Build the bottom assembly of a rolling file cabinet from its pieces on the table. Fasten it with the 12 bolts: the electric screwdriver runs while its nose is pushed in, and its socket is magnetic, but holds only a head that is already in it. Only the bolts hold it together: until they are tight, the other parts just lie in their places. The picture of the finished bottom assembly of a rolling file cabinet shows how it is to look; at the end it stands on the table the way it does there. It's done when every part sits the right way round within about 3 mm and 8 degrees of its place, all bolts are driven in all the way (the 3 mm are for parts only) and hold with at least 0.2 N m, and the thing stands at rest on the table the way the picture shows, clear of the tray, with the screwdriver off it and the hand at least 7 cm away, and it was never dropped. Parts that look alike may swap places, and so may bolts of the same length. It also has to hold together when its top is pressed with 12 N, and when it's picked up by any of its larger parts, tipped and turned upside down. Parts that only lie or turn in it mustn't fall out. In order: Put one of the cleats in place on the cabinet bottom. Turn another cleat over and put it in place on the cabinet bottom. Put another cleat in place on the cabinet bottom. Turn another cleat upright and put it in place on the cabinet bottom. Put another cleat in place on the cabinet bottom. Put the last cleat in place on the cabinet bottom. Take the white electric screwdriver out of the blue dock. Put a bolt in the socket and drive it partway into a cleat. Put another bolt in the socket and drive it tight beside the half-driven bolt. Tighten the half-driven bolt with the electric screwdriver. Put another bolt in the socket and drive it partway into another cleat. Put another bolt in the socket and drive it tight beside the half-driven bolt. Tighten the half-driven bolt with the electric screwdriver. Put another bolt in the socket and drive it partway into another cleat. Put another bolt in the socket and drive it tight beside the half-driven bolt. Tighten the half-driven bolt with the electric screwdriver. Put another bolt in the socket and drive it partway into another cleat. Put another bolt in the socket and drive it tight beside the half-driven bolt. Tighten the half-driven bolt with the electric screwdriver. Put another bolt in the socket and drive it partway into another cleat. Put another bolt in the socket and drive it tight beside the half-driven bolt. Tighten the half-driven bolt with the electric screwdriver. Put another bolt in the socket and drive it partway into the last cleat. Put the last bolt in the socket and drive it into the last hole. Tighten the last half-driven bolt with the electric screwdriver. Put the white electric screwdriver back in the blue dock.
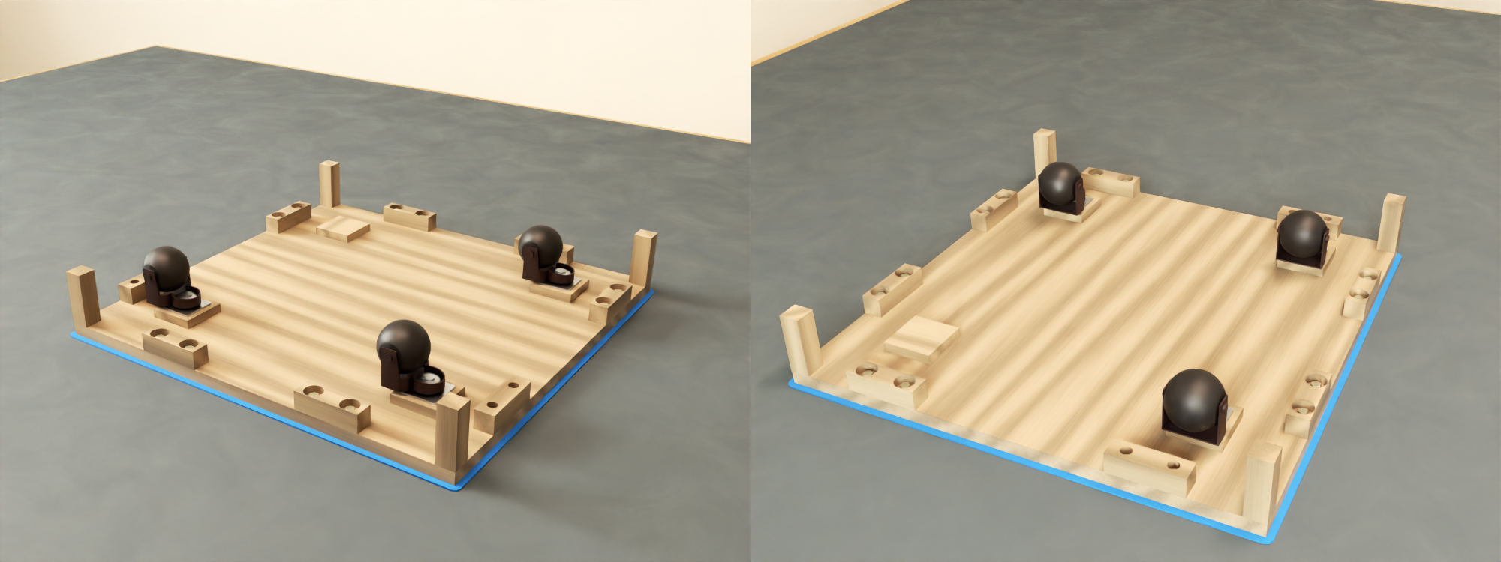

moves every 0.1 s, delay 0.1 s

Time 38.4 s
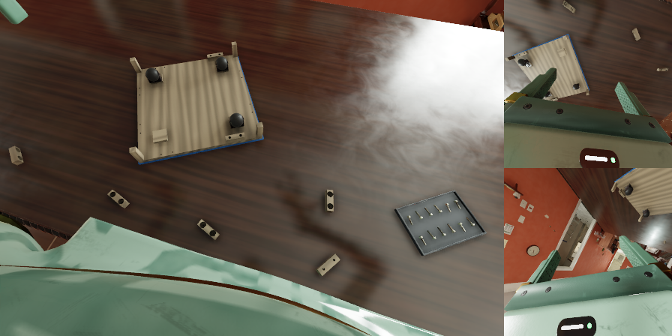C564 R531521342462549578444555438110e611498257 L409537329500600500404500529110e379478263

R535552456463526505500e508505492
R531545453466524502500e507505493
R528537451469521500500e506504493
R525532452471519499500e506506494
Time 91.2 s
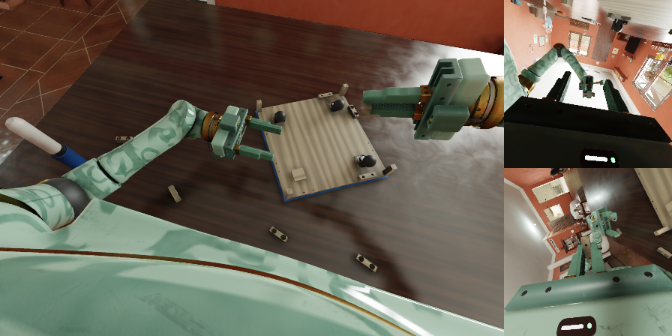C564 R539566317407526528521596482012e609581238 L510599318596500471529500596061e405596283

R458521499511499513500
R467534500508500510500
R479546499505500506500
R489552498502500503500
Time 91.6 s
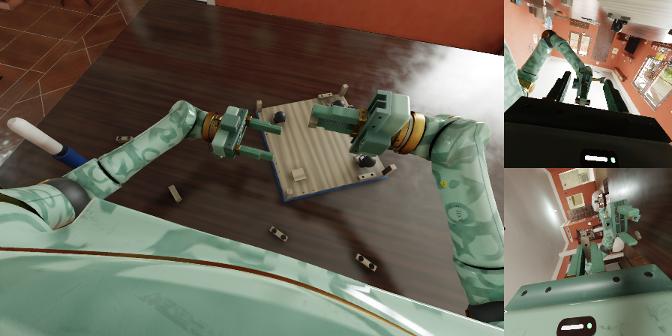C564 R520575317404503529502600498012e590597234 L510599318596500471529500596061e405596283

R496550499
R498543500
R500530501
R500516501
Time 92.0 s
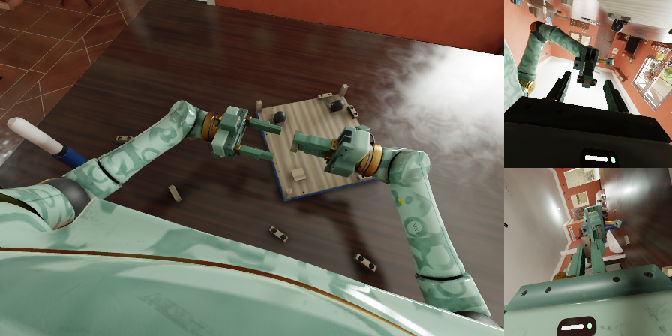C564 R517596316404499529499600500012e580603229 L510599318596500471529500596061e405596283

R500507500
hold
hold
hold
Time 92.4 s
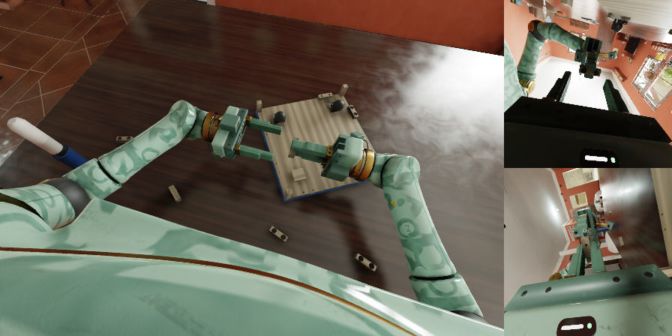C564 R517601317404500529500600500012e579603229 L510599318596500471529500596061e405596283

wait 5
L501500500
L508500498
L516501496
L518501495
L516500494
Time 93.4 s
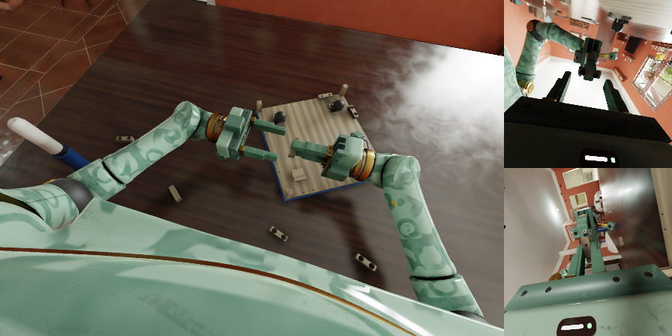C564 R517600317404500529500600500012e579603229 L513600317596499471529500596061e408597283

L513500495
L511500496
L507500498
hold
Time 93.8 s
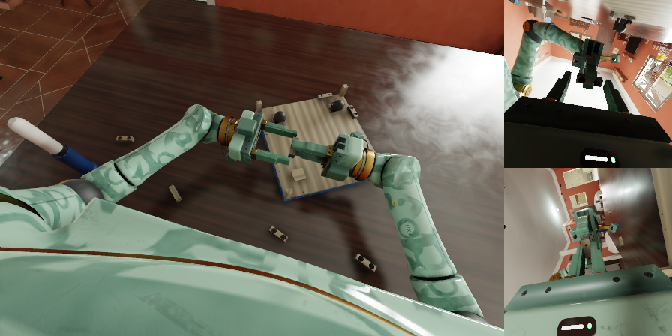C564 R517600317404500529500600500012e579603229 L519600315596500471529500596061e412598284

hold
L499499500499500500460
L500500500499500500460
L500500499500500500460
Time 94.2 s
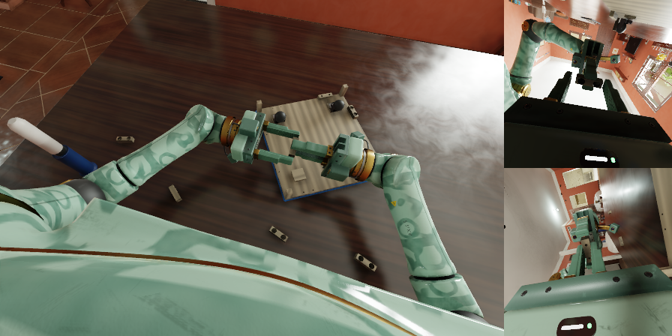C564 R517600316404500529500600500012e579603229 L520600316596499471529501596046e412598284

L500500498500500500490
L500499499500500500490
L500500499500500500490
hold
hold
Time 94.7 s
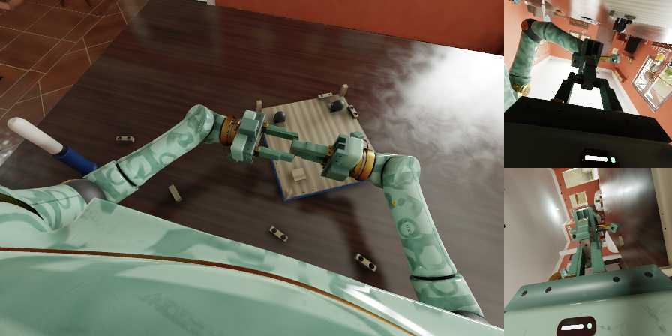C564 R517601316404500529500600500012e579603229 L520600316596499471529501596046e412598284

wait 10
R500499500500501500514
R500499500500501500512
hold
R500500500
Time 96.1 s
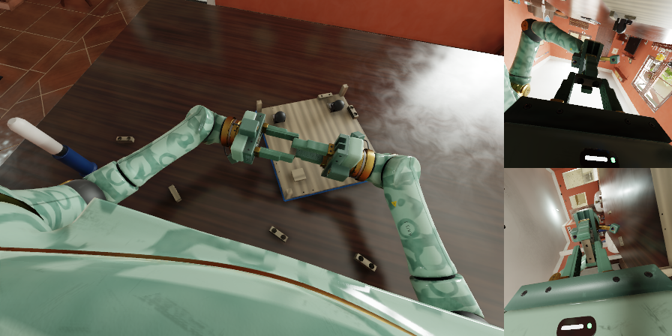C564 R517600317404500529500600500024e579603229 L520600315596499471529501596046e412598284

R501500500
R506499498
R513498495
R522499493499500497500 L500499499
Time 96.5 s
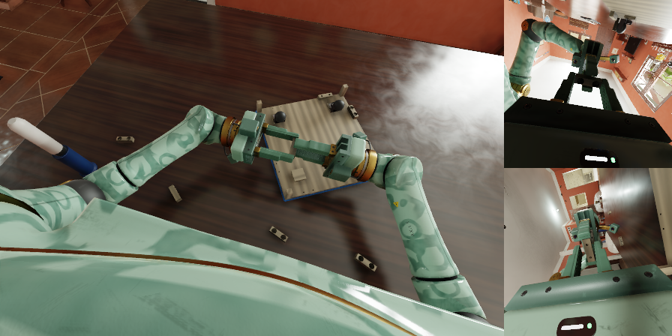C564 R519600316404500529500600500024e580603228 L520600315596499471529501596046e412598283

R529499492498500492500 L500499500
R531499491496500484500 L498501504500500505500
R529499491493499476500 L497504509500500511500
R527499492491499471500 L495508515500499520500
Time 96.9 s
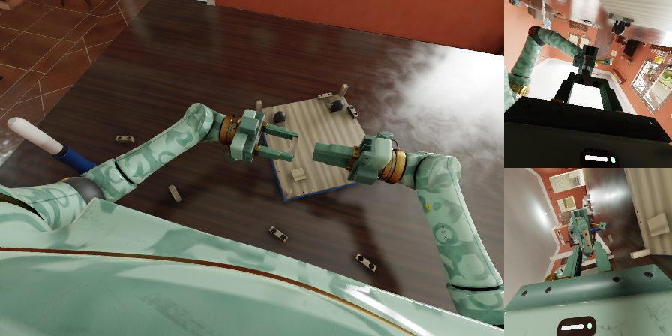C564 R531600313406518529517598495024e590599225 L519600317596504471529502596046e412598285

R527499493491500470500 L492512521499499528500
R527499493491500470500 L490514526499497534500
R527499492491500471500 L489515528500495536500
R526499492491500471500 L488516528501494537500
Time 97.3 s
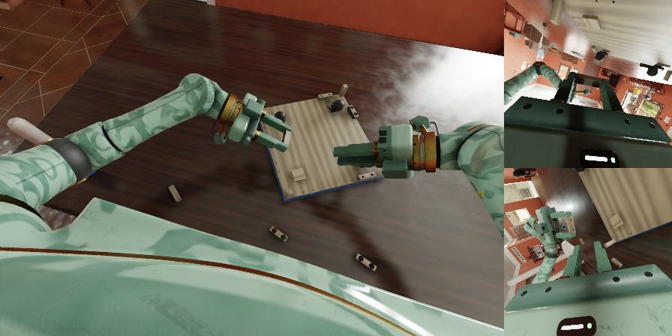C564 R543599310423559524557580483024e608585230 L516606326587542474522515596046e407587299

R526499492491499470500 L487516528501493537500
R526499492491499470500 L487516529502491537500
R526499493491500470500 L488516529504490537500
R526499493491500471500 L488516528505489537500
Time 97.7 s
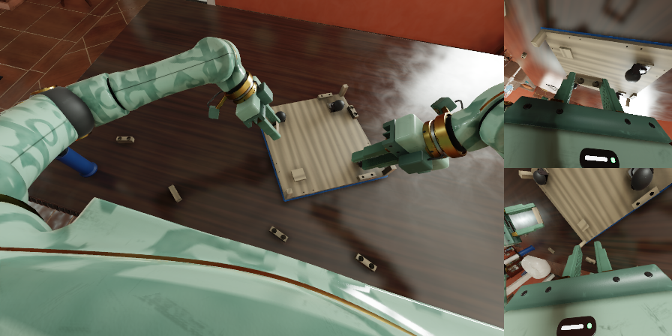C564 R554599306456589514585546475024e617571239 L511613338555582483502519598046e413572316

R525498494491500472500 L489515527506489536500
R520498495492500477500 L491512524506490531500
R514499496494499482500 L493509519506492525500
R508500497496499488500 L495506511505495516500
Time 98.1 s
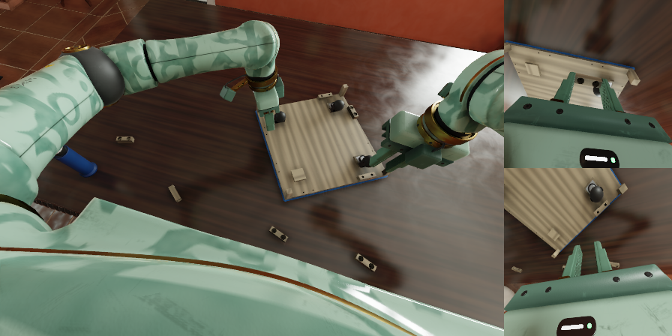C564 R563599304491600503595510471024e618559251 L506619349512599496480507598046e430561326

R503499498498500494500 L497503505503497509500
R501499499499500497500 L499501501
hold
hold
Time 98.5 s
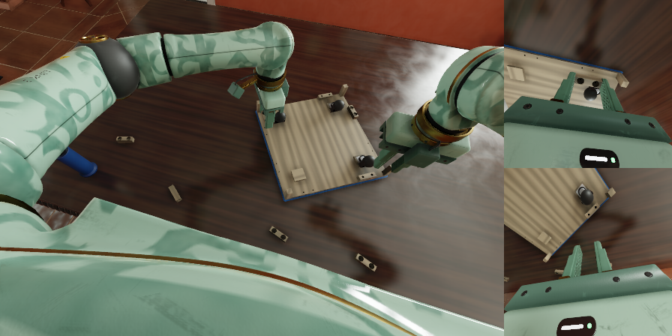C564 R565598304500600501596500471024e617556255 L505620352500600500476500597046e437558327

R499500499 L500500499500500500500
hold
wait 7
L501505500
L503513500
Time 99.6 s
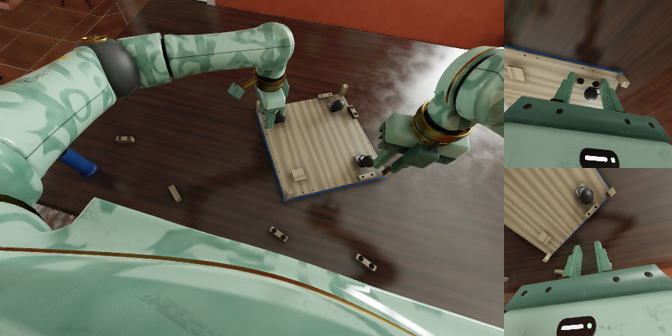C564 R565598304500600501596500471024e617556255 L505621352500600500476500597046e437558327

L503520500
L503524500500500500500
L501522500
L500517499
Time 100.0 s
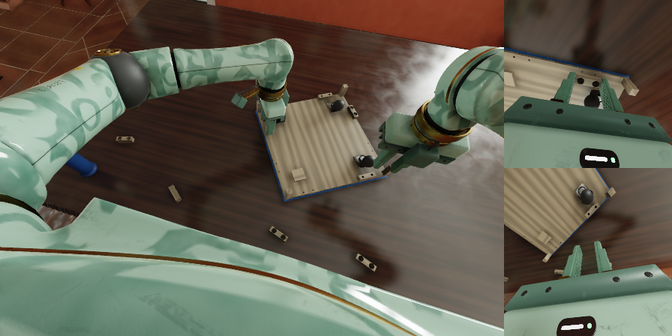C564 R565599304500600501596500471024e617556255 L506630352500600499476501597046e440562325

L500511499500500500500
L501506500
L501503500
hold
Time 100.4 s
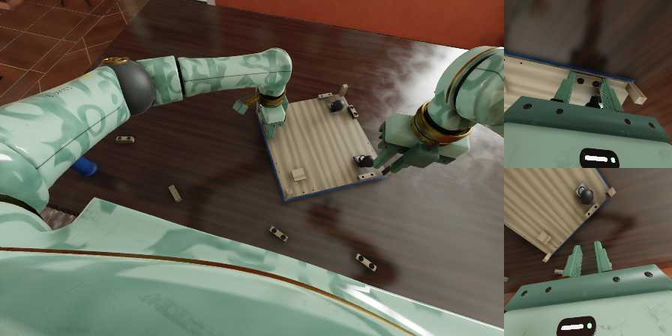C564 R565598304500600501596500471024e617556255 L507634352500600499476501597046e442565324

hold
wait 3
L499500499
L498500499
hold
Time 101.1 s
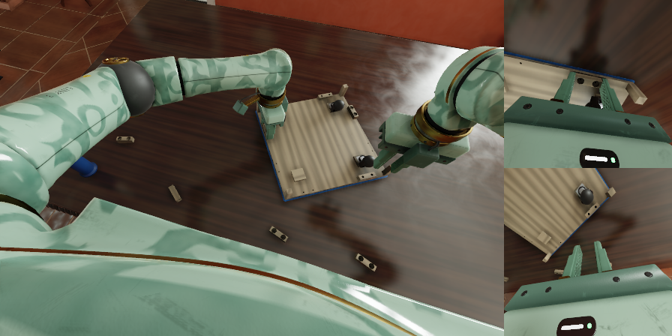C564 R565599304500600501596500471024e617556255 L507634352500600499476501597046e442565324

hold
L499500500
hold
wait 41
L500500499500500500515
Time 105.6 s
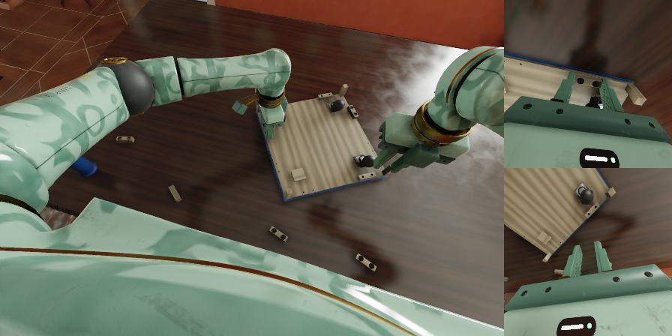C564 R565598304500600501596500471024e617556255 L506634352500600499476501597046e441565324

L500500499500500500508
L499498500
L499490500
L496481500
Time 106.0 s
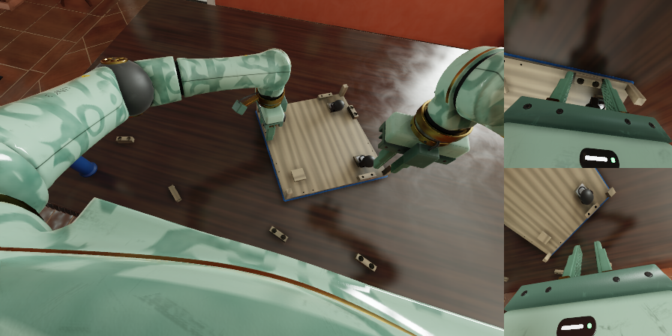C564 R565599304500600501596500471024e617556255 L506634352500600499476501597054e441565324

L486475498
L474473496
L462475493
L456478491
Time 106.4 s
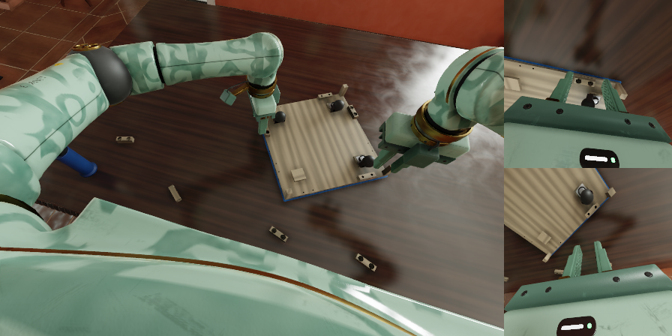C564 R565599304500600501596500471024e617556255 L498623351500600500476500597054e433561326

L458481492
L465484494
L475489496499499501500
L485493497
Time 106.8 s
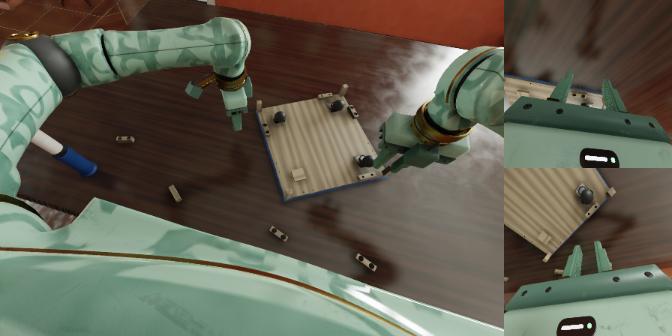C564 R565598304500600501596500471024e617556255 L482616348500600500476500597054e415555325

L493497497
hold
hold
hold
L500499500
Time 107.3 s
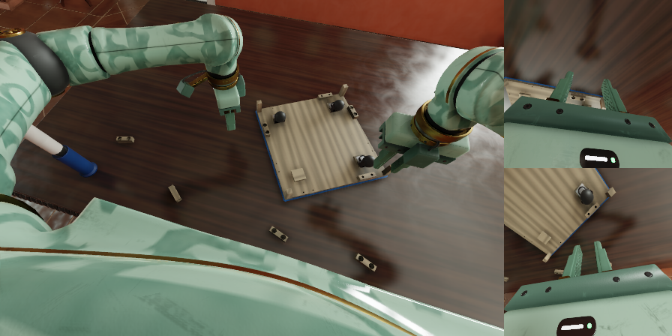C564 R565598304500600501596500471024e617556255 L480615347499600499475501597054e412554324

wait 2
B497498500
B491493500
B482485500
B473478500
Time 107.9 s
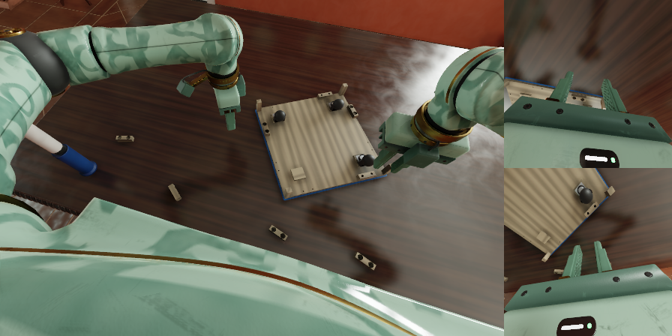C564 R565599303500600500596500471024e618556254 L480615347499600499475501597054e412554323

B467473500
B463470500
B461469500
B461469500
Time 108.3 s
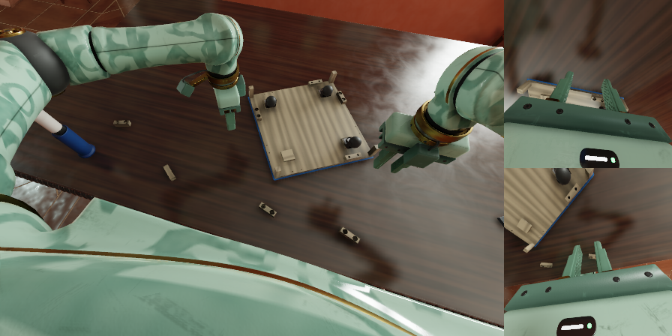C564 R565598304500600501596500471024e617556255 L480615347499600499475501597054e412554324

B465472500
B471476500
B478482500
B487490500
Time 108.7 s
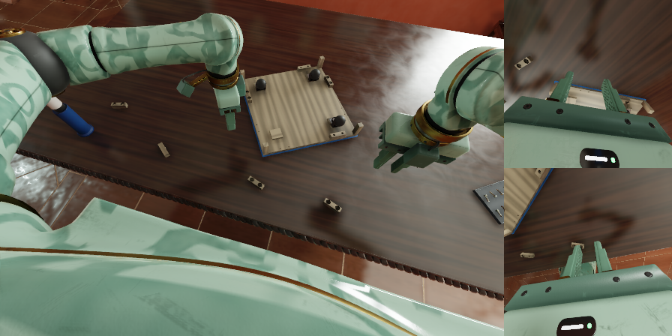C564 R565598304500600501596500471024e617556256 L480614348499600499475500597054e412554325

hold
hold
hold
hold
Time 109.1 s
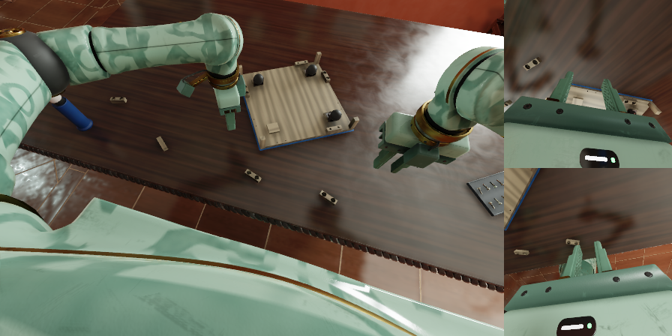C564 R565599303500600501596500471024e618556255 L480615347499600499475501597054e412554324

hold
hold
hold
hold
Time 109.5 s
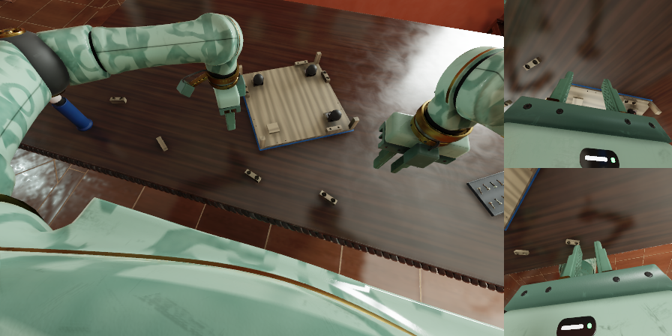C564 R565598304500600501596500471024e617556255 L480615347499600499475501597054e412554324

hold
hold
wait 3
L500500498500499500508
L502502494500496500500
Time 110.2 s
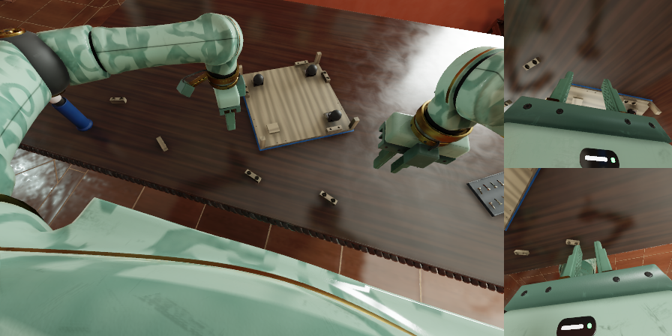C564 R565598304500600501596500471024e617556255 L480615347499600499475501597054e412554324

L505505487500492500500
L509508477500487500500
L512511469501482500500
L516512463501479500500
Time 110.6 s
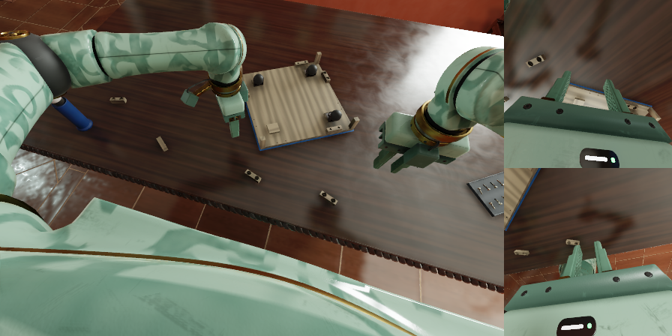C564 R565599304500600501596500471024e617556255 L482617342499600499464501593062e413555324

L519513461500477500500
L521513461500476499500
L520512463500477499500
L516511468500480500500
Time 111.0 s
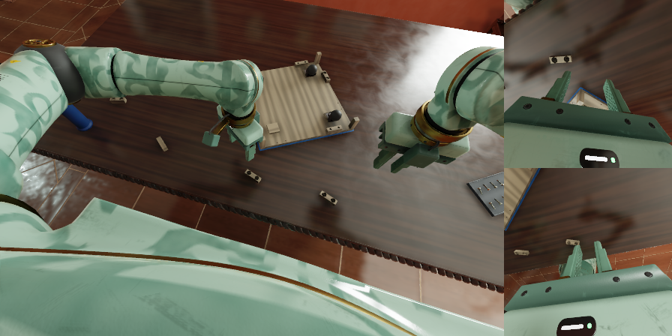C564 R565599304500600501596500471024e617556255 L489622326500600500436500577062e418558324

L513509474500484500500
L509506483500489499500
L505503490499494499500
L502501495
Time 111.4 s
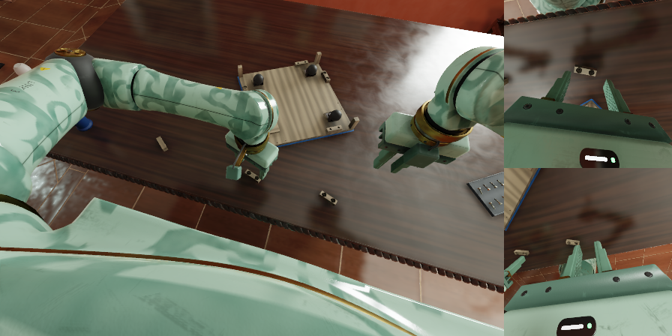C564 R565599304500600501596500471024e617556255 L495626315500600500419500559062e424562324

hold
hold
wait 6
L500500500
L500506501
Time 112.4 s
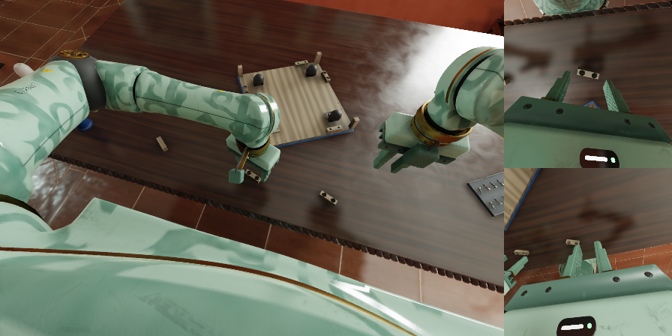C564 R565599304500600501596500471024e617556255 L496627314500600499418501558062e425562324

L500512501501500501500
L500515501
L500515501
L500514499
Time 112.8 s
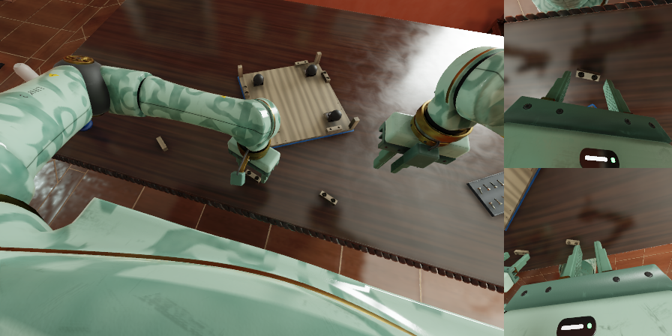C564 R565599304500600501596500471024e617556255 L496631315499600500418499557062e426565323

L500513499
L499508499
hold
hold
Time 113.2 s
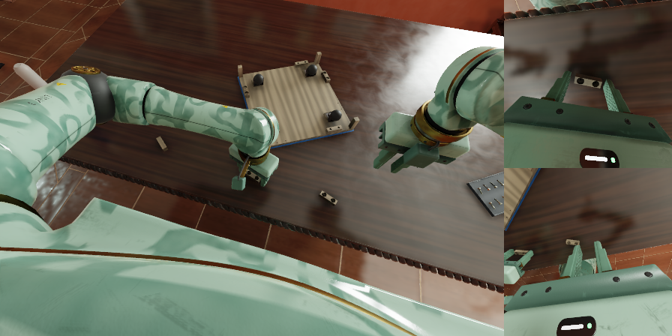C564 R565598304500600501596500471024e617556255 L496636314499600500418499558062e426568322

L500500500500500500460
L500500500500500500460
L500500499500500500460
L500500499500500500490
